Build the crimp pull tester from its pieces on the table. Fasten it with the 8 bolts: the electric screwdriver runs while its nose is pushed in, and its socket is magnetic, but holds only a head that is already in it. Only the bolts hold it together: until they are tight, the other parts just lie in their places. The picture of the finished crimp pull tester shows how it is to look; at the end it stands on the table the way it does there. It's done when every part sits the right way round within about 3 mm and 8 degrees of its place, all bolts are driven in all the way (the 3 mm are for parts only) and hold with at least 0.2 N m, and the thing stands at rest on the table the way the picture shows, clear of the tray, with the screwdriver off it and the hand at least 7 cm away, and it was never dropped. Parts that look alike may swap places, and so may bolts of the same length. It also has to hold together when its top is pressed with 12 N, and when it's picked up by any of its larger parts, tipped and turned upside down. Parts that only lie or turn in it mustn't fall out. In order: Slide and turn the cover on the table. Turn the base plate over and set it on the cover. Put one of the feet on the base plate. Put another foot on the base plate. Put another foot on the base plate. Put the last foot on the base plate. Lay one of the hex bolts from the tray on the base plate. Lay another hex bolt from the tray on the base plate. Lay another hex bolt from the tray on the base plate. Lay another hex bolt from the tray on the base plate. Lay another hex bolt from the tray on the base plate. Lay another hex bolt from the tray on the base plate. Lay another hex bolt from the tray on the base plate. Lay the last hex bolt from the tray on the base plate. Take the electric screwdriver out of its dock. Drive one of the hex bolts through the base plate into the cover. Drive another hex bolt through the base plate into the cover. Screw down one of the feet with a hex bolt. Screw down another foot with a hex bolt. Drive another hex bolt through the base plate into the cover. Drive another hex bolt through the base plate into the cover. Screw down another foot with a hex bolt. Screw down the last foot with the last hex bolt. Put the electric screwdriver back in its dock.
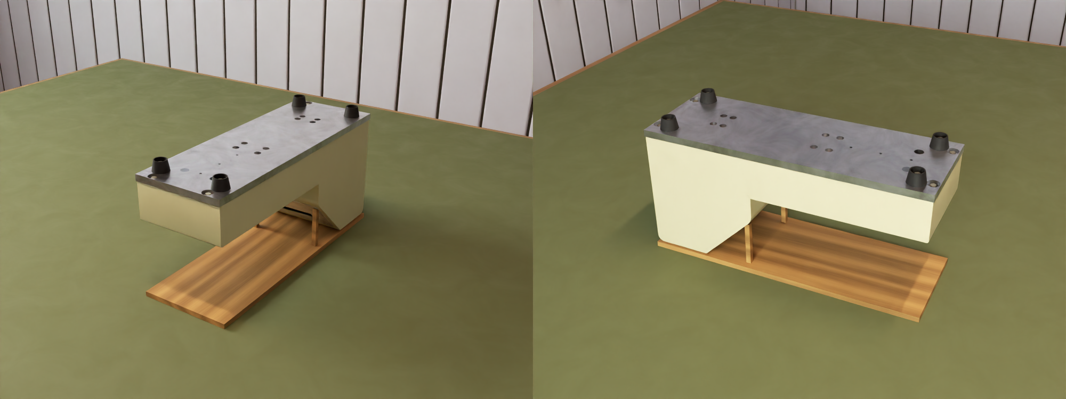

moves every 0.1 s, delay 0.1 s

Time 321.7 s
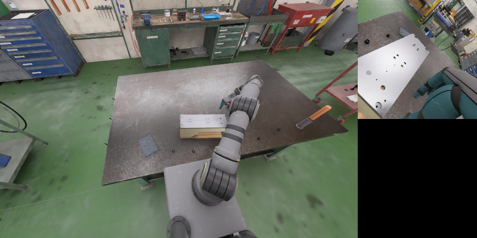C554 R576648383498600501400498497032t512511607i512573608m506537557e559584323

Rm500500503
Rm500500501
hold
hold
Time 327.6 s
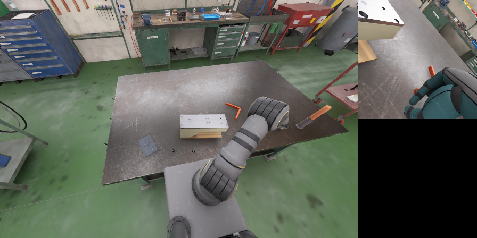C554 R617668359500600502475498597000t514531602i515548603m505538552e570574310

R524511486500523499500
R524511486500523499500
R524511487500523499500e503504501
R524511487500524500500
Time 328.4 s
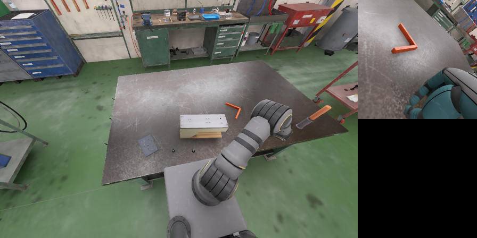C554 R632676350500600502528498596000t514531602i515548603m505538552e573576309

R524512487499523499500
R525511487500524499500
R524511487500524500500
R523512487500523500500
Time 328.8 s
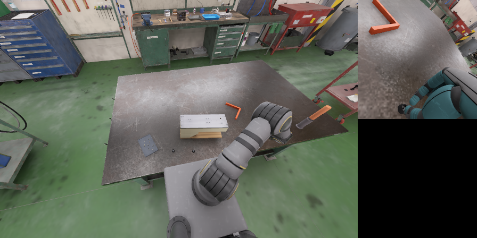C554 R640680346501600501552499585000t514531602i515548603m505538552e575579309

R520511488500520500500
R516509491500516499500t500503499i500497499
R510505494500510499500t501504499i501496499m500500501
hold
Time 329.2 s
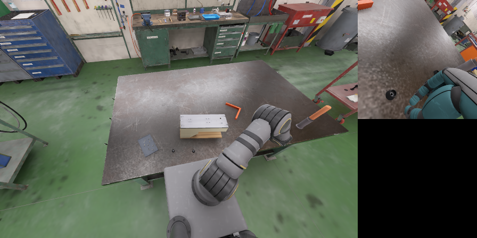C554 R647684342501600501571499571000t514532602i515547603m505538552e577582309

R502500500t500502499
hold
hold
hold
hold
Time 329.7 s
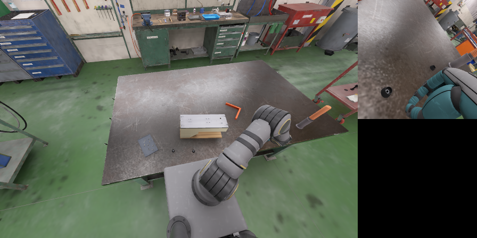C554 R648685341502600501574498567000t515534601i516545602m505538553e577583310

hold
Rt500499501i499501501
Rt499485505i498515505m500499503
Rt498467505i497532504m500498506
Rt498459501i498538500m500499508
Ri499530497m500499507
Rt500482497
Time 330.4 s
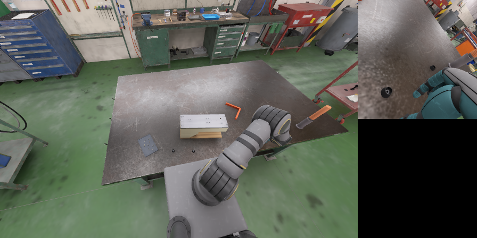C554 R648685341502600501574498567043t513502606i513578606m505536559e577583310

Ri500507498m500500502
hold
hold
hold
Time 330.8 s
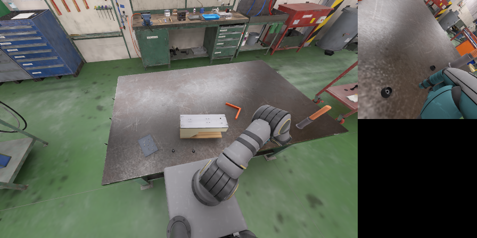C554 R648685341502600501574498567059t513490603i513587605m505536562e577583310

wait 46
Rt500505501i500498501
Rt500509499i500493498
Rt500513495i500488492
Rt500513488i500488489
Rt500511488i500490488
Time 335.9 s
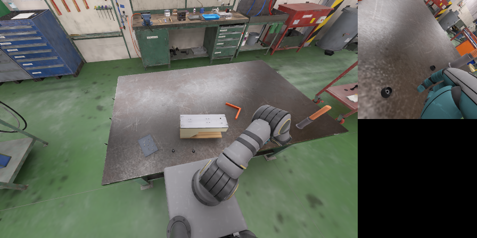C554 R648685341502600501574498567039t513503600i513574599m505536562e577583310

Rt500511491i501490493
Rt500508497i500497499
Rt500506499i501495499m500500499
Rt501516495i502485494m500500497
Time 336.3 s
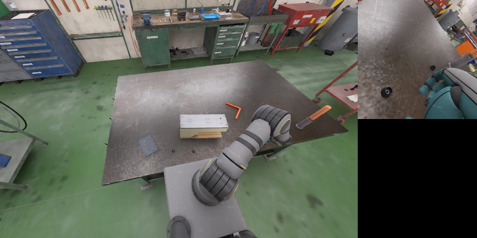C554 R648685341502600501574498567025t513513592i513566593m505536562e577583310

Rt502522492i504478489
Rt502519493i503482492m500500497
Rt500492502i499508504m500500502
Ri498513506m500500502
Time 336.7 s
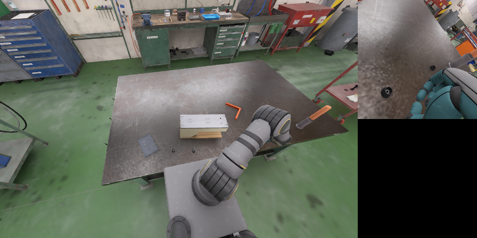C554 R648685341502600501574498567000t515533585i517546584m505536559e577583310

Ri498514506
Ri499506502m500500502
hold
hold
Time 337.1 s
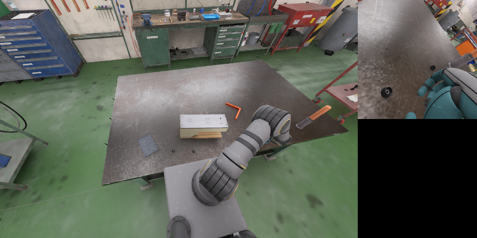C554 R648685341502600501574498567019t514517590i514561592m505536562e577583310

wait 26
R499502502
R496508509
R494516517
R493523524
R493527525
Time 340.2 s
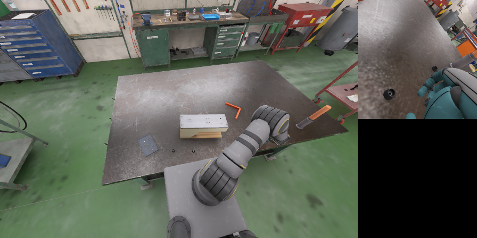C554 R647688344501600501574498568019t514517590i514562592m505536563e577586312

R495526519
R497523511
R499515505
hold
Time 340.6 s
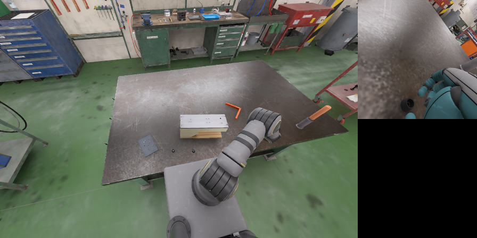C554 R646696350501600501574499567019t514517590i514562592m505536563e578593314

hold
hold
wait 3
R500501500
R500502500
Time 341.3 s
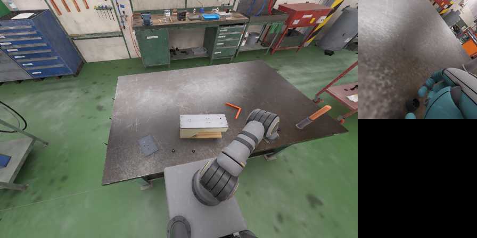C554 R646697350502600501574498567019t514517590i514562592m505536563e578593314

R500503500
R500503500
R500502500
R500502500
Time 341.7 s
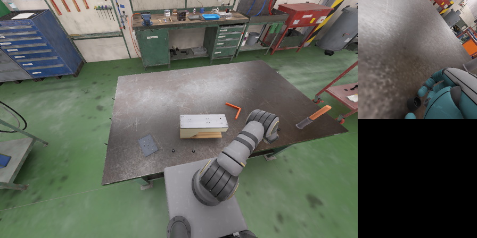C554 R646698350502600501574498567019t514517590i514562592m505536563e578594314

R500502500
R500502500
R500502500
R499499500
R499499500
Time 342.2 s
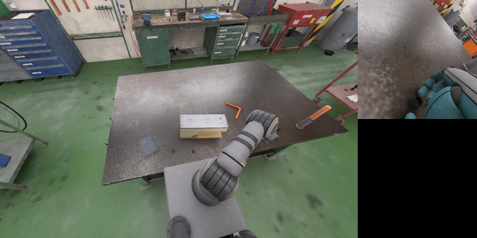C554 R646699350502600501574498567019t514517590i514561591m505536563e578595315

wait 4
Rt500501500i500499500
R500499501t500503500i500497499m500500499
Ri500496499m500500497
Rt500504499
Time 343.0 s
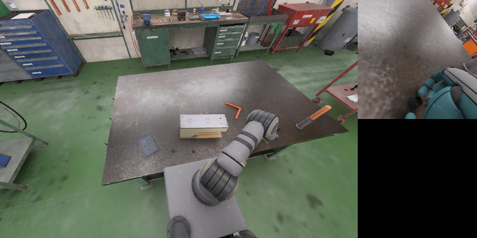C554 R646699350502600501574498567017t514518590i514560591m505536562e578594315

Ri500497499m500500497
Rt500503499m500500497
R500500501t500502500i500498500
Rt500502500i500498500m500500497
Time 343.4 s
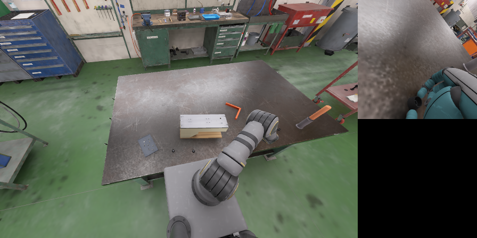C554 R646698350502600501574498567012t514522590i514557590m505536559e578594314

Ri500498500
Rt500502500i500498500
Ri500498500m500501499
Rt500502500i500498500m500501499
Ri500498500
Rt500502500i500498500
Ri500498500
Rt500502500
Rt501503499
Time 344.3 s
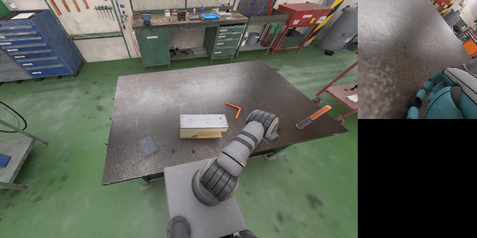C554 R646699350502600501574498567006t514526590i515552591m505537555e578594315

Ri501498499
hold
Ri500497499
hold
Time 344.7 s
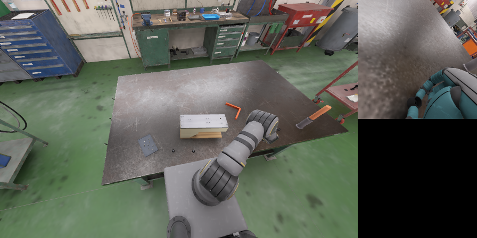C554 R646699350502600501574498567006t515526590i515553591m505537555e578594315

hold
R500499500
R499493500t500502500i500498500
R499485501m500500501
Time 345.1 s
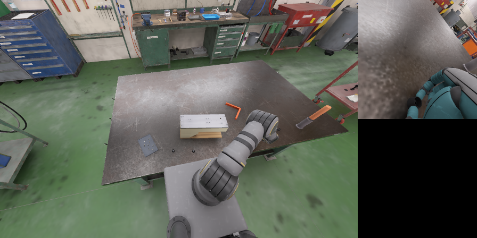C554 R646698350502600501574498567006t515526590i515552591m505537555e578594314

R499479501t500501500
R500479500t500502499m500500502
R500484500
hold
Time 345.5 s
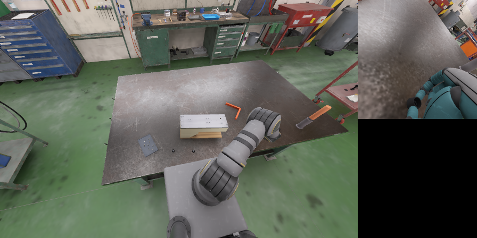C554 R646692350502600501574498567006t515526590i515552592m505537557e577589314

Rm500499501
hold
Rm500500501
Rt500501500m500500501
hold
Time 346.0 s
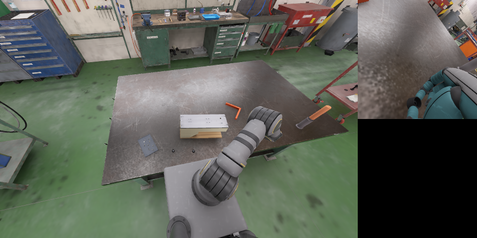C554 R646691350502600501574498567005t515526590i515552592m505537558e577589313

hold
hold
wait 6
R499498501
R495490502
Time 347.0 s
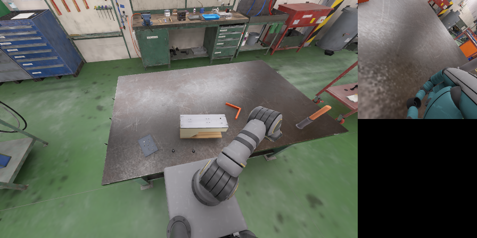C554 R646691350502600501574498567006t515526591i515552592m505536558e577589313

R490479504
R484465505
R479454506
R476447507t499502499
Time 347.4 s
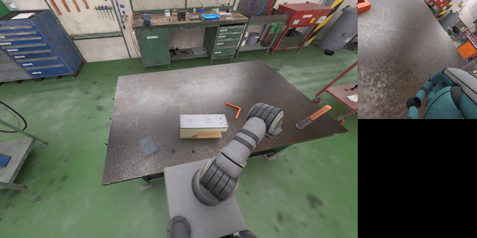C554 R642682352502600501574498567006t515526591i515552592m505536558e572580313

R475443508
R472443508
R469445510
R462450512
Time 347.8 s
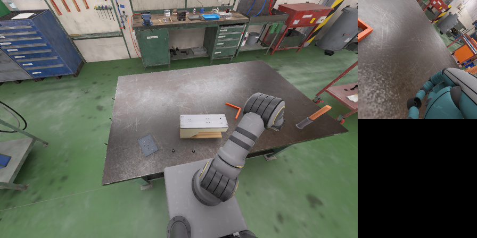C554 R633664354502600501574498568005t514526590i515552592m505536558e561567310

R456457514t501501500
R448468516
R443478518
R439488520
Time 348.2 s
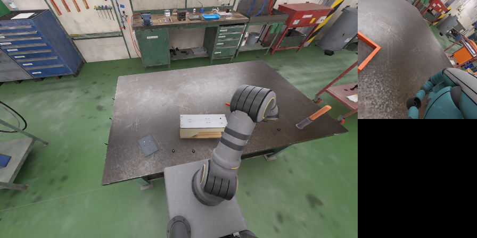C554 R618652359502600501574498567005t514526591i515552592m505536558e546559308

R438494521
R437498521
R438500520
R439502520
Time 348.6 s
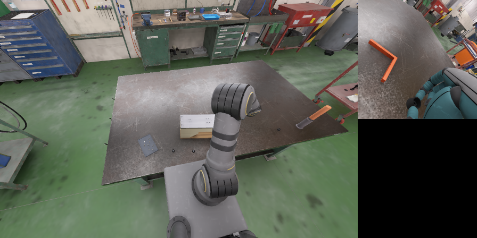C554 R598650365501600501574498567005t514526591i515552592m505536558e531557307

R440503519
R442505518e446515502
R446507517t500502499
R458511513
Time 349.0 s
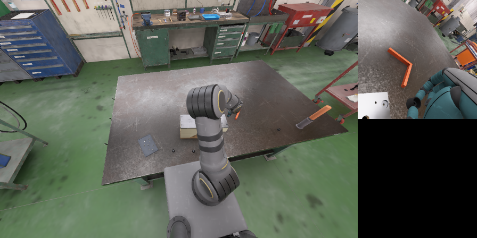C553 R578650371502600500575499566005t514526591i515552592m505536558e513559308

R472515510
R486513505
hold
hold
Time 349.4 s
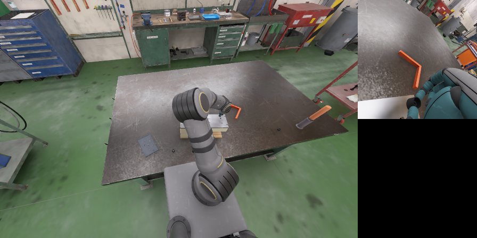C553 R571654373502600500575499566005t514526590i515552592m505536558e508562309

hold
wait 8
R501501500
R501506500
R501511501
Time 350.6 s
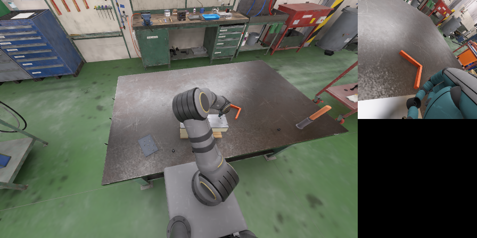C553 R571655373501600500575499567005t514526590i515552592m505536558e508562310

R501514501
R501514502
hold
R500505501
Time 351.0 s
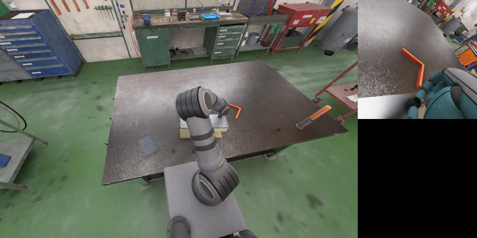C553 R571659374502600500575499567005t514526590i515552592m505536558e510563311

hold
R500500500
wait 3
R500501500
R500503500
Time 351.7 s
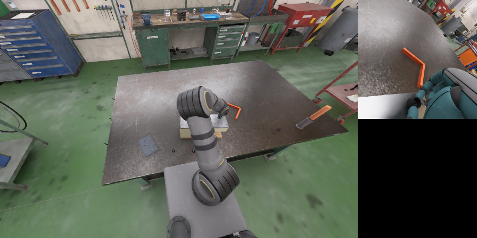C553 R571659374501600500575499567005t514526590i515552592m505536558e511563312

R500504500
R501504500
R500499500t500501500
R500499500t501501500
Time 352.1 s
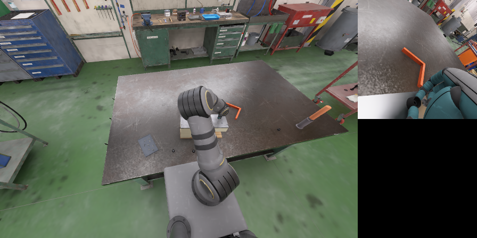C553 R571660374502600500575499566005t514527590i515552591m505537558e512563312

hold
hold
hold
hold
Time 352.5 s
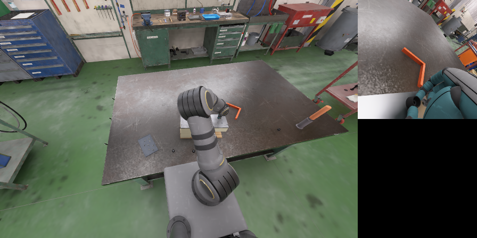C553 R571660374501600500575499567005t515527590i515551591m505537558e511563312

hold
R500501500
R500502500
hold
R500500500
hold
